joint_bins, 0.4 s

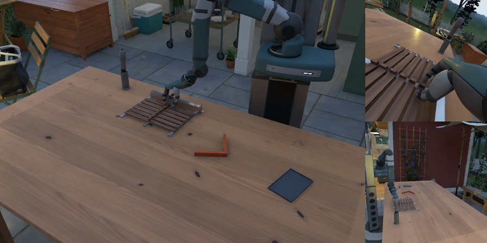R joints 85 61 118 -44 29, 132 -499 28, 31 -16 -94, -31 -95 6, 20, tips 16 21 124, 15 67 125, 6 43 73. Torso joints 711. Base. Camera 1469 41 880, -79 -28 -55, -32 95 -1

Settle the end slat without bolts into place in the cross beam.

128 128 128 128 128 47 128 131 128 128 128 128 128 128 128 128 128 128 128
